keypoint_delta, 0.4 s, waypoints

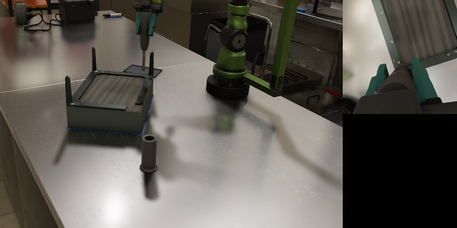R -73 352 1341, -10 90 -43, -97 0 24, 37. Camera 604, 2 44 90, 100 -5 0

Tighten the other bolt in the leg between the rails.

R496500506490500502509500497
